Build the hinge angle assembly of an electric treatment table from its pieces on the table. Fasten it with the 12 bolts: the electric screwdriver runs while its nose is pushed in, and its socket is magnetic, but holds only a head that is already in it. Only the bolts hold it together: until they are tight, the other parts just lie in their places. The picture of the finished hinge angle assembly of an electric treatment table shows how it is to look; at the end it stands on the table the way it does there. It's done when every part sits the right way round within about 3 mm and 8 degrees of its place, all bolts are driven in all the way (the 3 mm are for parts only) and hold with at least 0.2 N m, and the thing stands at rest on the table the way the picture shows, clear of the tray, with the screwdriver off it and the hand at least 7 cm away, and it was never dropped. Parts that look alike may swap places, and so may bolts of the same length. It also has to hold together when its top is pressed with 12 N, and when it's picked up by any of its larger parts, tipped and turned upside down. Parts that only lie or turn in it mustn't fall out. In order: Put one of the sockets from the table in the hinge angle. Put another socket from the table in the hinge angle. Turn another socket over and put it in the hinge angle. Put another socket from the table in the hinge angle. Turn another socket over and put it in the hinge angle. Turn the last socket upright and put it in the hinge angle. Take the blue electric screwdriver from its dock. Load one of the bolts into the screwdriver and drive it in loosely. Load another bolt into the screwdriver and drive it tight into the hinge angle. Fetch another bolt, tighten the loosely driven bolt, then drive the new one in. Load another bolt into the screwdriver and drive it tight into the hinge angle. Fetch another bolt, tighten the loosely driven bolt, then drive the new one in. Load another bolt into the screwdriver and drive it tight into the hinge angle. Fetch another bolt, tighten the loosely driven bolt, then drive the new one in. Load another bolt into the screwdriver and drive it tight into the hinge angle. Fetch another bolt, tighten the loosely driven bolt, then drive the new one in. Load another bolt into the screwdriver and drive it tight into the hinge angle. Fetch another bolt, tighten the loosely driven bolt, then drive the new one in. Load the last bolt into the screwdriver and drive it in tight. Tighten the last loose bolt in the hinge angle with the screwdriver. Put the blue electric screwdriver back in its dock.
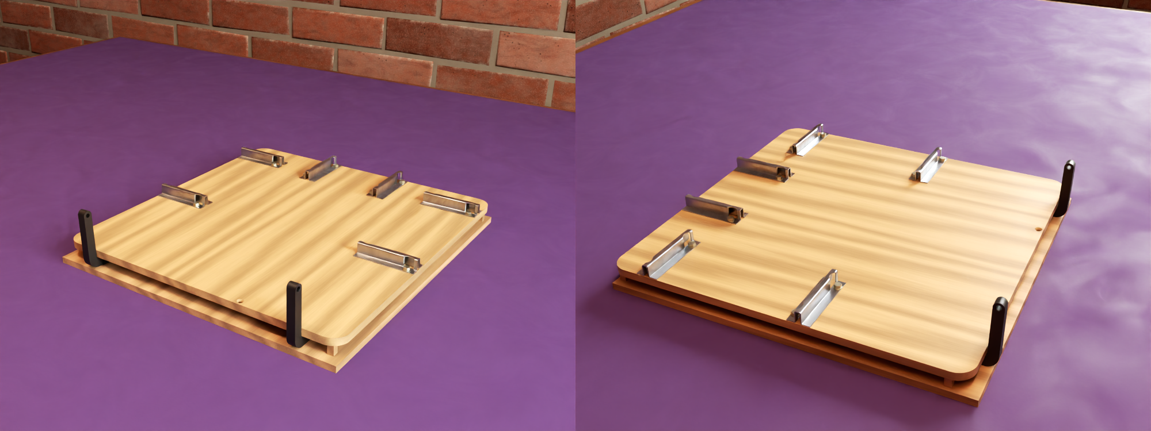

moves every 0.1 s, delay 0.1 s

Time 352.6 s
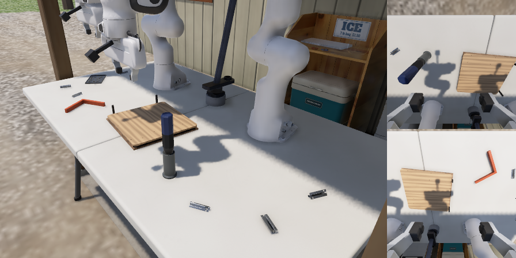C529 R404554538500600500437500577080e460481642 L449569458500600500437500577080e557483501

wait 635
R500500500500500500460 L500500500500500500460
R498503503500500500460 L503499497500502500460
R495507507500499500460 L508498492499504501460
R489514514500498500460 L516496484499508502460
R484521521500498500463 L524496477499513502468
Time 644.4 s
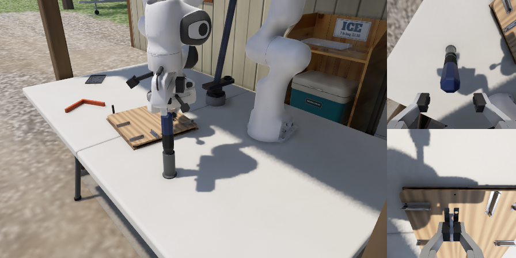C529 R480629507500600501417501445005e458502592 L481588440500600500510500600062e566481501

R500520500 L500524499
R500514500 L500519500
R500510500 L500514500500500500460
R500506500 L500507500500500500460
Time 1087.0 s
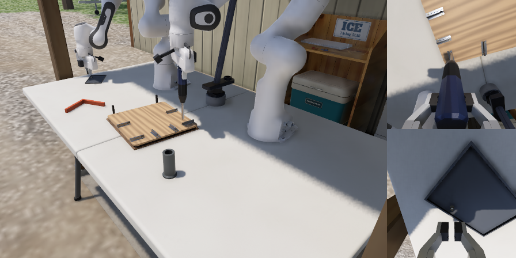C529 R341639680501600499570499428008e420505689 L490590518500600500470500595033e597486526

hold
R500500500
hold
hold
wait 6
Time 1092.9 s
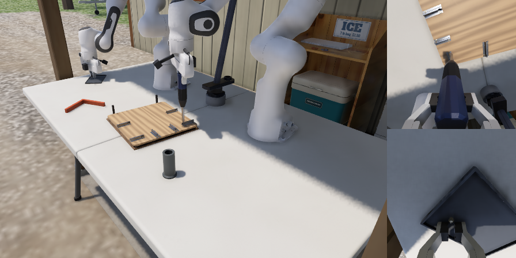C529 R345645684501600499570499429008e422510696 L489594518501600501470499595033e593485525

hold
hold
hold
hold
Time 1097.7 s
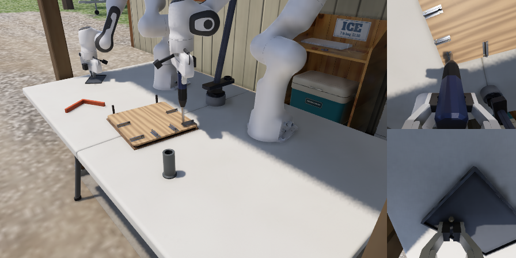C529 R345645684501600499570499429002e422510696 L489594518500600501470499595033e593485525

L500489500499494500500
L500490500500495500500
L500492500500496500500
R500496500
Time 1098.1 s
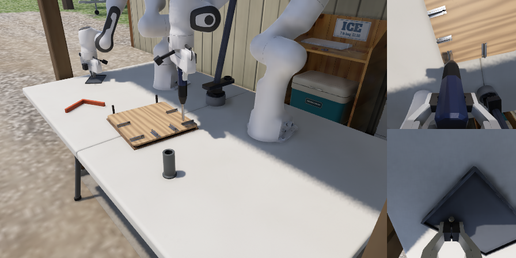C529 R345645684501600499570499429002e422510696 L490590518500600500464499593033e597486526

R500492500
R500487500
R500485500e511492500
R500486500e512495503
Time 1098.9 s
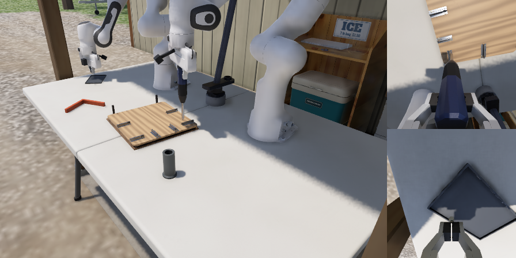C529 R345637684501600500570499429002e427506696 L490589518500600500462500592033e597486526

hold
hold
hold
hold
hold
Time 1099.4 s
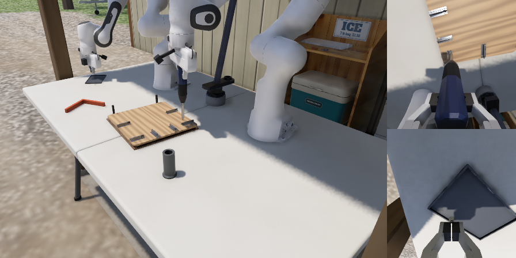C529 R345637684501600499570499429002e427507696 L490589518500600500462500592033e597486526

hold
hold
hold
hold
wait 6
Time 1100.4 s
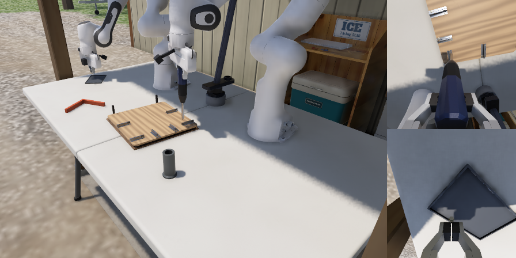C529 R345637684501600499570499429002e427507696 L490589518500600500462500592033e597486526

hold
hold
hold
hold
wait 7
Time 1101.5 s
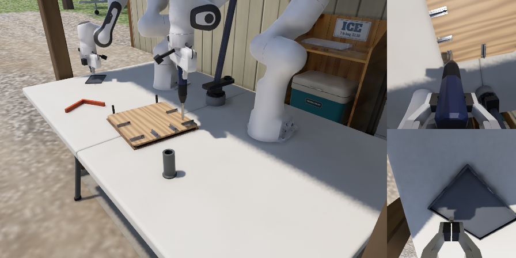C529 R345637684501600499570499429002e427507696 L490589518500600500462500592033e597486526

hold
hold
hold
hold
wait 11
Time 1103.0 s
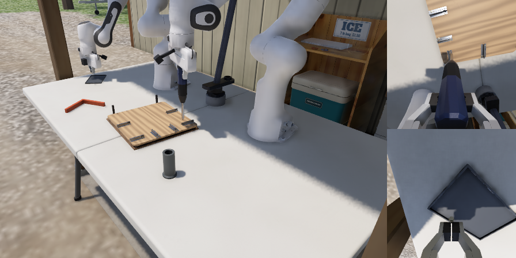C529 R345637684501600499570499429002e427507696 L490589518500600500462500592033e597486526

hold
hold
hold
hold
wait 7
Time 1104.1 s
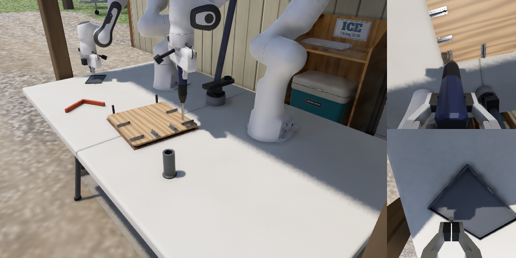C529 R345637684501600499570499429002e427507696 L490589518500600500462500592033e597486526

hold
R500499499
R501495496501502499500 L499503499
R503490492502505498500 L499507499
R505481485504508496500 L500509499
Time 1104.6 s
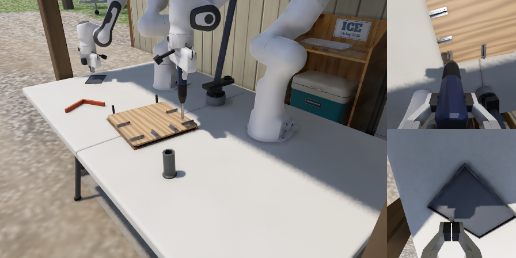C529 R345636683501600500569499427002e427506695 L489591518500600500462500592033e597486526

R508475480506512494500 L500507500
R509471475506514492500 L500505500
R511473473506516491500 L500503500
R510473472505516490500 L501500500
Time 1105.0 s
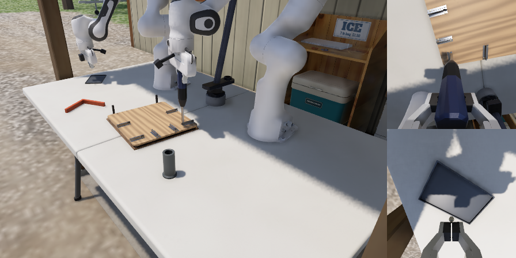C529 R348626674511599507554500416002e429497685 L489594518500600500462500593033e594485526

R510473471505516489500 L502500501
R511474472504516489500
R511475473504515490500 L500501501
R509478476503513491500 L500501500
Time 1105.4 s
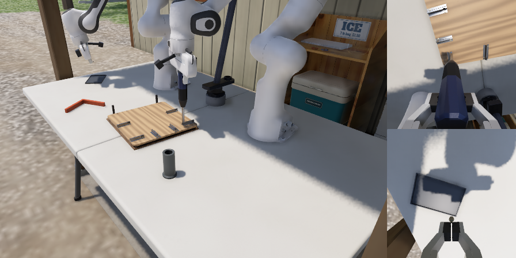C529 R353615662527596509533500406002e431491672 L490594518500600500462500592033e594485526

R507482480502511492500 L500501500
R505487486500508494500
R503492491500505496500
R502496496
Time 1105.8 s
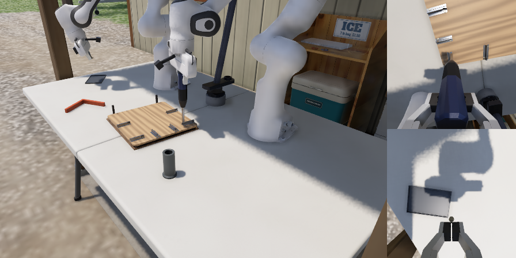C529 R355608655536593507519500402002e432488665 L490595518500600500462500592033e594485525

R501499498500501499500
hold
hold
hold
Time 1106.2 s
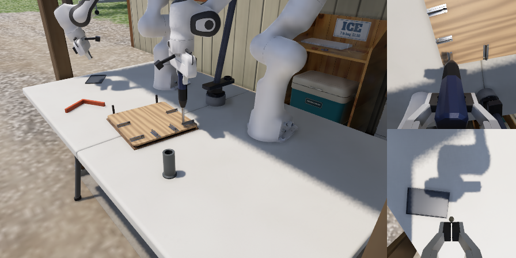C529 R356608654538592506518499402002e432488665 L490595518500600500462500592033e594485525

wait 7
L500501500
L501502500
L501504500
L502505500
hold
hold
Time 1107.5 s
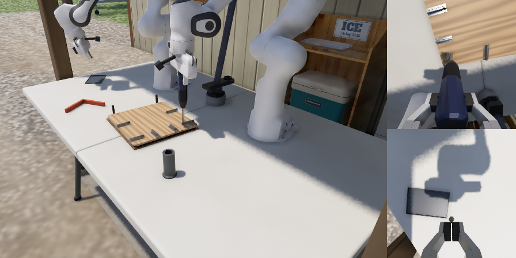C529 R356608654538592506518499402002e432488665 L490595518499600501462499593033e594485525

hold
L500503499
hold
hold
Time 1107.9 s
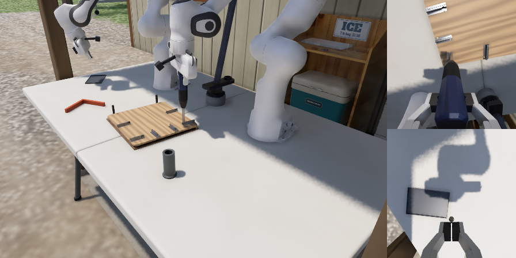C529 R356608654538592506518499402002e432488665 L490595518500600500462500592033e593485525

hold
hold
L500502500
hold
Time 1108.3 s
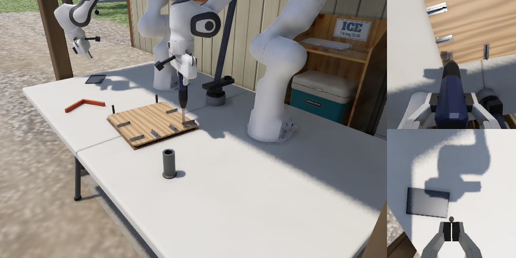C529 R356608654538592506518499402002e432488665 L490595518500600501462499593033e593485525

hold
L500500500
hold
hold
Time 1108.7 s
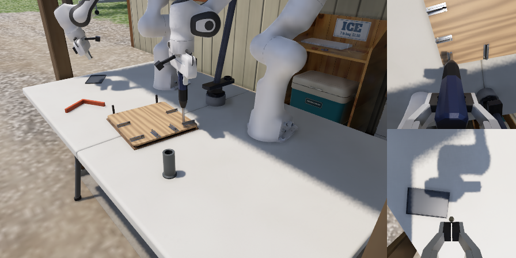C529 R356608654538592506518499402002e432488665 L490595518500600501462499593033e593485525

hold
L500501499
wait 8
L500501500
L500499500
